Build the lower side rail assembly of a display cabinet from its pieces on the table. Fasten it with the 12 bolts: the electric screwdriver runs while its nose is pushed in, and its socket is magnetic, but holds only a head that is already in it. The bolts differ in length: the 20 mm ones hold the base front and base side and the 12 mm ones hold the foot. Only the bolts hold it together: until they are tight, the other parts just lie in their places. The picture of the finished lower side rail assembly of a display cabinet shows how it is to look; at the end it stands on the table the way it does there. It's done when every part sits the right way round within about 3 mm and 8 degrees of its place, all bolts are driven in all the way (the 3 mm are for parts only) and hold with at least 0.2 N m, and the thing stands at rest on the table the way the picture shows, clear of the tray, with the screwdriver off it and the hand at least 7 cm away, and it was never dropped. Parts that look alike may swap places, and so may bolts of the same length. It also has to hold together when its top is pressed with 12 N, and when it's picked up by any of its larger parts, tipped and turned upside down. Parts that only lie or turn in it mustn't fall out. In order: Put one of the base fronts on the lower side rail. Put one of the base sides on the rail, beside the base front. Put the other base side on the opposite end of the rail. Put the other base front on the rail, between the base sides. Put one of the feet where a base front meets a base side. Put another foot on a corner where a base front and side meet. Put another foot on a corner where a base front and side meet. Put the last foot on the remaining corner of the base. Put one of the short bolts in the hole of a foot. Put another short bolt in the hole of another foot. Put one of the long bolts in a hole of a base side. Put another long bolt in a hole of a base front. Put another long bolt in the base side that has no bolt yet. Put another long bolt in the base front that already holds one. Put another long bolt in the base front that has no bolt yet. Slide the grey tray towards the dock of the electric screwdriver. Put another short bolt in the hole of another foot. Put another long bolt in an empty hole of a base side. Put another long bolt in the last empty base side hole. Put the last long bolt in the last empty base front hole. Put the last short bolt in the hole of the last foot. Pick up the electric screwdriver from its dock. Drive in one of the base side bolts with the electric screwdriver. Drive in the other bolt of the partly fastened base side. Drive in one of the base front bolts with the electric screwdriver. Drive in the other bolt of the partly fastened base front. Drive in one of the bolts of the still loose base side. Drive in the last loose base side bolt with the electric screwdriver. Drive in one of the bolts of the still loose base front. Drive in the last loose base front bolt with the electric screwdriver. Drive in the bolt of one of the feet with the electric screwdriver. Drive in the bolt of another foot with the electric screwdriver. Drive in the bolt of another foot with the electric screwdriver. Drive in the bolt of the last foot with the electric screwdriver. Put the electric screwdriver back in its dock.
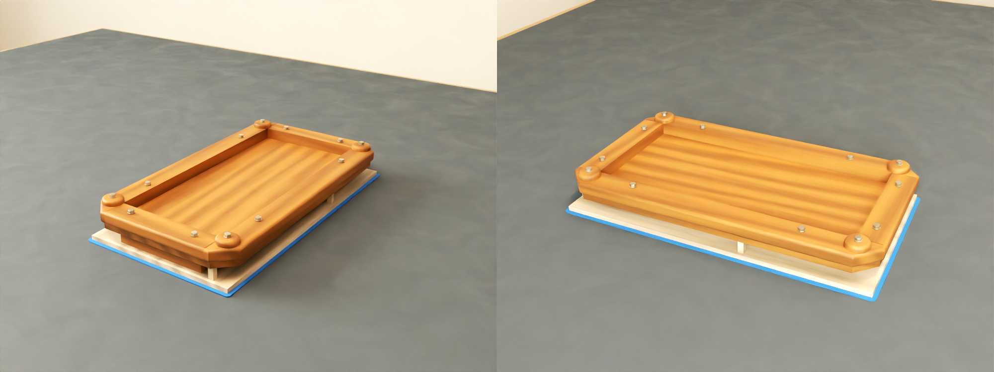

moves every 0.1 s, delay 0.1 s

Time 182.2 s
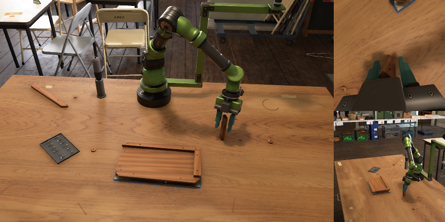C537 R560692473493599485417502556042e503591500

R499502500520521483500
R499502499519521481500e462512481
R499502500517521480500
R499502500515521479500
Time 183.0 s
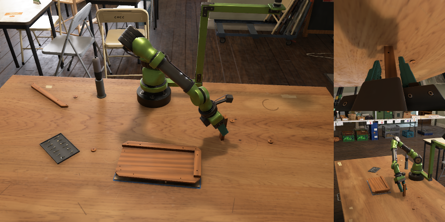C537 R560694473556581517468502595042e467605488

R499501500505510487500
R499500500503506493500
R500500500502504496500
hold
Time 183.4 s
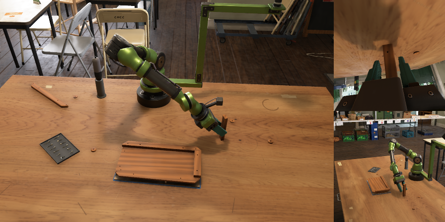C537 R559694473569571514480500598042e458611487

hold
R499500500500500500460
R499500500500500500460
R500500500500500500460
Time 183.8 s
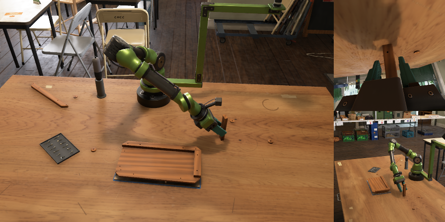C537 R559694473569571514480500598037e457611487

R501500500500500500463
hold
hold
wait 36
R499497501
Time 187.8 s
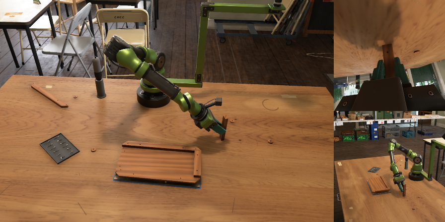C537 R559694473569571514480500598024e457611487

R499487501
R493479499499498503500
R477479495497492509500
R462483490496487515500e500478520
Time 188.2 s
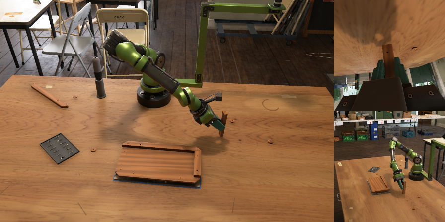C537 R556687472566574515477501597024e457607490

R453487488494484519500
R449490486492482521500
R447492485491481521500e511481516
R446495484490481521500
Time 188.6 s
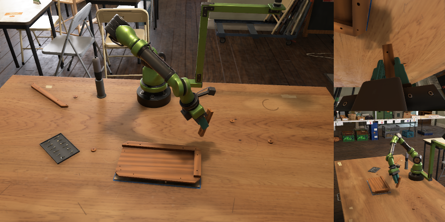C537 R536682466539590518454502589024e459597499

R445498483488482521500
R446500482486482520500e507485518
R446501481484481518500
R447502481483481517500
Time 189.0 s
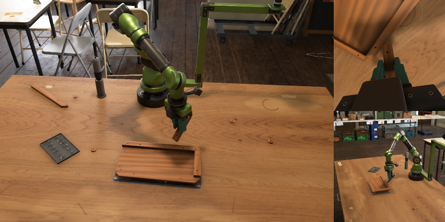C537 R509681457504600501428502569024e462588509

R448502480482481516500
R448503480481481515500e502489523
R449505479480482513500
R452506479480483511500
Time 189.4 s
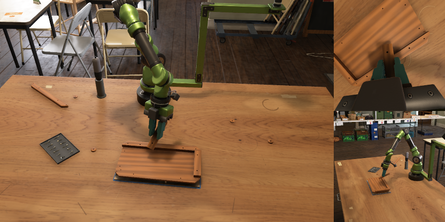C537 R489682448487596475413501549024e463584517

R458507482482484509500
R462507484483486507500
R470507487486488505500
R479507491489491503500
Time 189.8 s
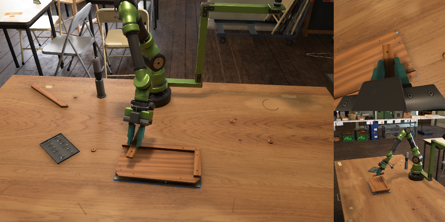C537 R470685439486582445403500525024e464582523

R483507493491493502500
R483507493492493502500e469513501
R484509492492493502500e464518500
R487514493492494502500e463522498
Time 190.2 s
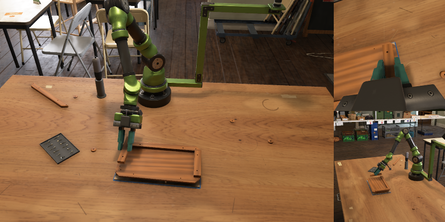C537 R462689436491574433401500514024e451587522

R492514496494496501500
R497512499e486512494
R500509500
R500506500e502501495
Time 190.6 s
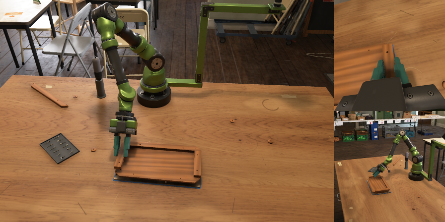C537 R460694435493570429401500511024e443593520

hold
hold
R500500500
hold
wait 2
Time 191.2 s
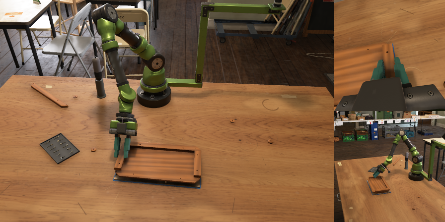C537 R460695435492570429401500511024e444593519

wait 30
R499501501500499500500
R499502501
R500503501
R500503501
hold
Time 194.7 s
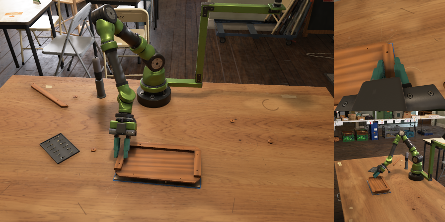C537 R460696435493570429400500510024e443594519

R500502501
hold
R500502502
hold
R501503502
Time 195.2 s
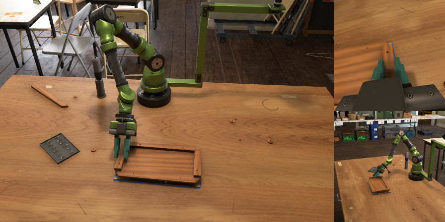C537 R460696435493570429400500510024e442594519

hold
hold
hold
hold
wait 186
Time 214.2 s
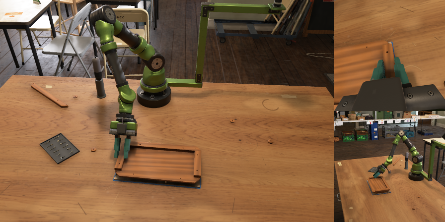C537 R460697436493570429401500510024e442595519

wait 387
R500501500501500500514
R500501500501500500512
hold
hold
hold
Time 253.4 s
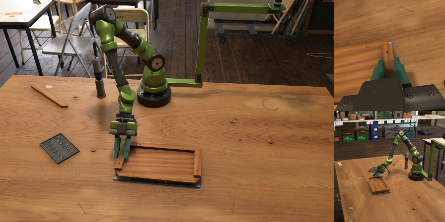C537 R460697436493571430401500510036e442595518

hold
R500499500
R500492500
R500482501
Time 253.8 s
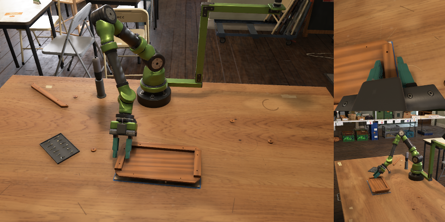C537 R460696436493571430401500510036e443593519

R492479509501505499500e525477516
R481482520502512499500e536473517
R470489530504518500500e541475515
R465497537505520501504e540480510
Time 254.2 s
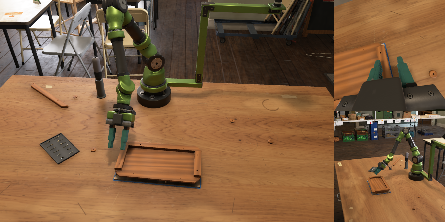C537 R452688444482573434404500526036e458583527

R463501539508516505500
R463502540511509509500
R463502540514503512500
R463503540517499513500
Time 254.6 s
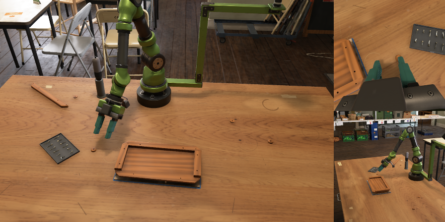C537 R435689461463578450410483540040e469578530

R463503540519497511500
R463503541520496510500
R465503540519495508503
R467504539519496505500
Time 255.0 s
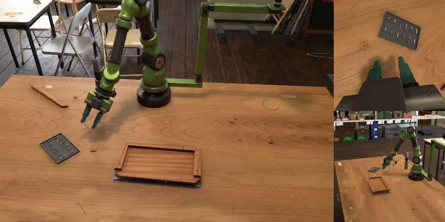C537 R419690479453583470412460527040e472577530

R469503536518496503500
R472503533516496502500
R473502532515496500496
R472501534516495499500
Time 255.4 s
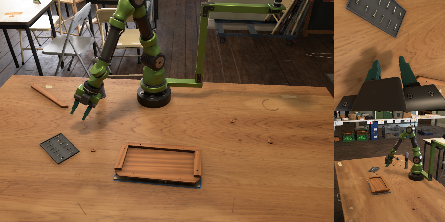C537 R407691492451586486413452513043e470578529

R470502537517494497500
R469503539516493496507e481506502
R468503540515493494500e481507498
R468503540515493493500
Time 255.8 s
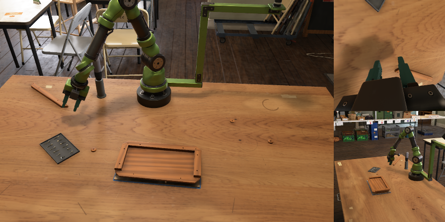C537 R391692510457590505410457491040e460581530

R468504540514492492500e476510499
R468505539512490490500e475512498
R469505537512487489500e474514500
R473505533512480489500
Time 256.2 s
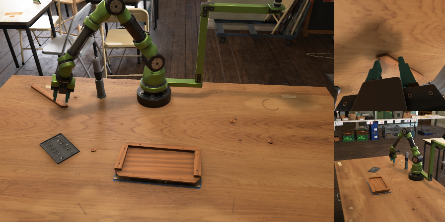C537 R376694527468593518408474471040e448586530

R479505525512472489500
R487504516511471490500e489509493
R494503507509473492500e495506491
R498502502506480495500
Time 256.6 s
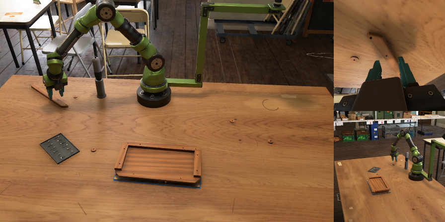C537 R370696535474594522422493437040e443590529

R500502501504487497500
R500501501502493499500e500501496
R500501500501496499500
hold
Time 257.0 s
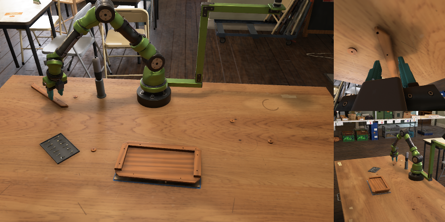C537 R369696535474594522435500424040e442591528

hold
hold
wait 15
R499505501
R499511501e495506493
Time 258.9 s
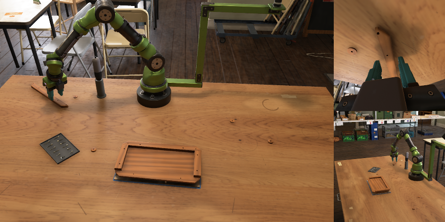C537 R369697535474594522435500424040e442591527

R499514501
R499515501e494508490
R499512501
R500508500
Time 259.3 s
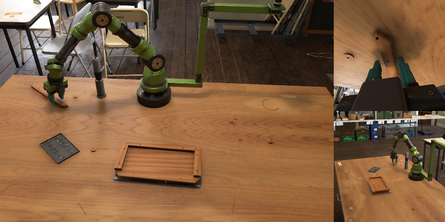C537 R369704536474594522435500424040e439595523

R500504500
hold
hold
R500500500500500500460
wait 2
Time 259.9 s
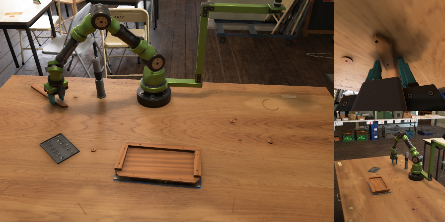C537 R369705535474594522435500424040e439595523

hold
hold
hold
hold
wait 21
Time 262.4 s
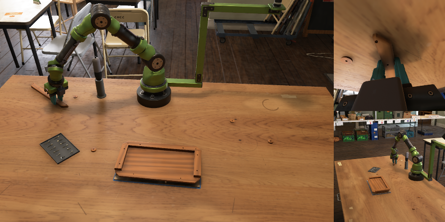C537 R369705536474594522435500424025e439595523

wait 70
R500495500e504499495
R500484500
R504474496500500501500e518487497
R511469489499500502500
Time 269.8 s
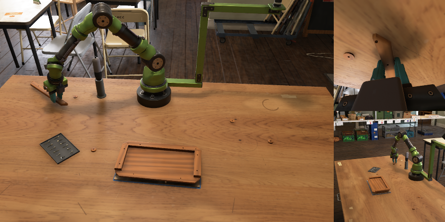C537 R370698535474594522435500424025e443592522

R520473480497500503500
R529483472495500505500
R535490466494500506500
R537492463493501506500
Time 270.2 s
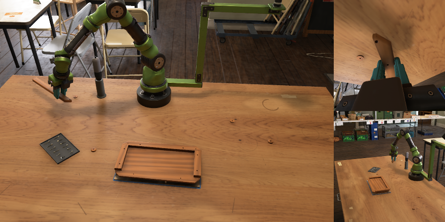C537 R382689523467593515436489424025e458584523

R537492464493501505500
R537493464493500505500
R538493465493500506500
R538493468493501507500
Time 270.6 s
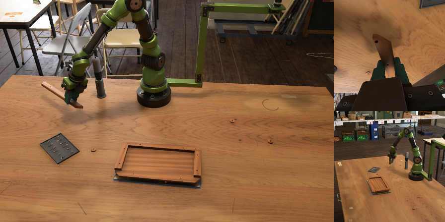C537 R399686508459591505437475426025e474578526

R538494469492501507500
R539495469492501507500
R539495468491501507500
R538495465491500508500
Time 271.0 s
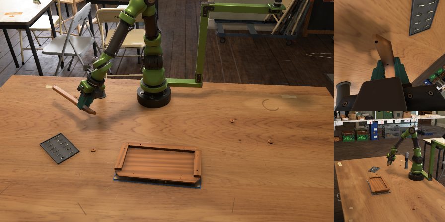C537 R417684495449586494440460431025e484576532

R537496462490500509500
R536497460490501509500
R536498459490501509500
R534499458490500509500e521506477
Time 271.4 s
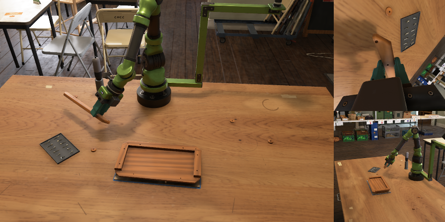C537 R434682478438576483446442439025e491576529

R532499457490500508500
R531498456491501507500
R532498455492501507500
R531499457492500508500
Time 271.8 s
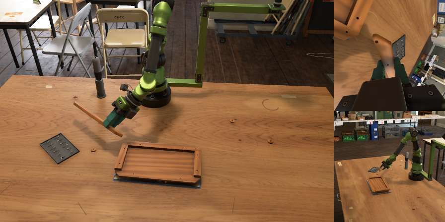C537 R449682459429566473453428449025e503581518

R531500458492500508500
R534501460493500507500
R536502462494500506500
R537503462494500506500
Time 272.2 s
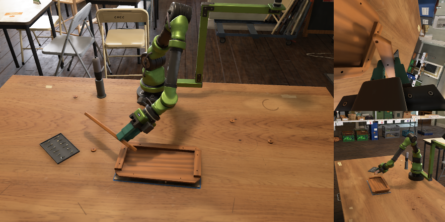C537 R464682441423554467461418458025e516591509

R537503463494500506500
R537502463494499506500
R538502464494499506500
R540503468494500506500
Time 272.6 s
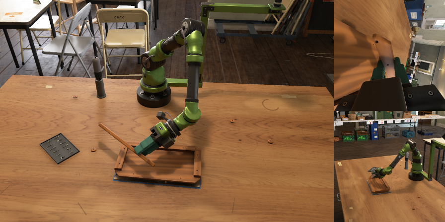C537 R481683425418544463468412466025e528603501

R543504472494500505500
R545504475495500505500
R546504476495500505500
R547504476495499505500
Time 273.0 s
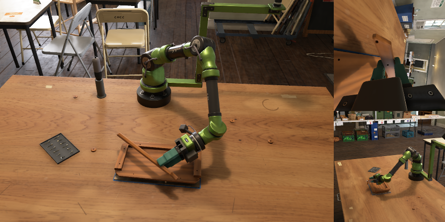C537 R499685415415535461474407473025e535614498

R547504477495499505500
R544504478495500505500
R541504479495500505500
R534506483496499504500
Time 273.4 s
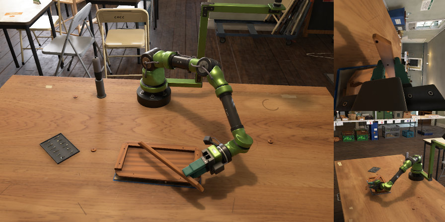C537 R520687406413526459481404480025e542634494

R525509487497499503500
R514513492
R505517496
R501514498
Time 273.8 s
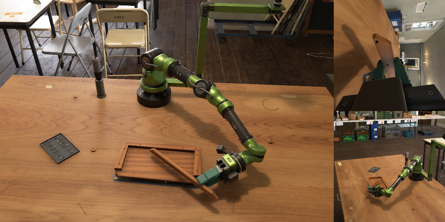C537 R529692402412522457484403483025e540655489

R500510499
hold
hold
R499500500
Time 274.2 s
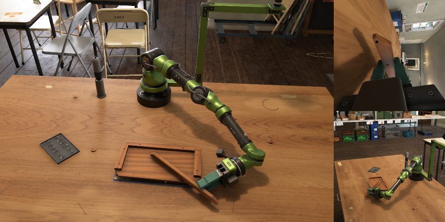C537 R529696402412522457484403483025e538662488

hold
hold
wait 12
R500501500
R501502500500500500514
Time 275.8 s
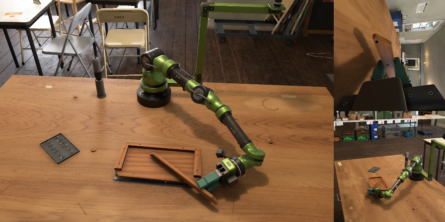C537 R529696402412522457484403483025e538661488

R500501500500500500513
hold
hold
hold
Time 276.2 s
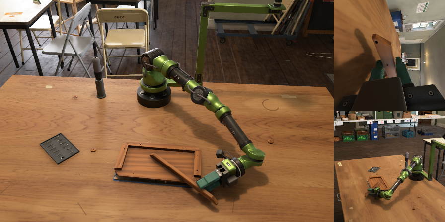C537 R529696402412522457484403483038e538662488

hold
R500500499501500498500
R500500499503498493500
R499500499507497486500
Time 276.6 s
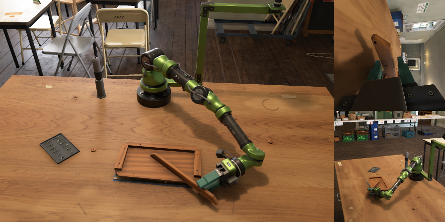C537 R529696401413525457482403482038e539657489

R501501500511496480500
R502501500513495475500
R503501500514494473500
R502500500516493472500
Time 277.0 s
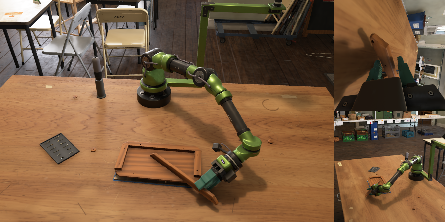C537 R529697401429558459455419464038e535632488

R502500500517493472500
R502500499518494473500
R501500499518494473500
R501499499518494474500
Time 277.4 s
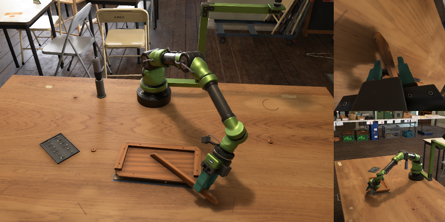C537 R530697401464590474433456440038e518621482

R501499499516494478500
R501500500514495482500
R500500500510497487500
R500500500506498493500
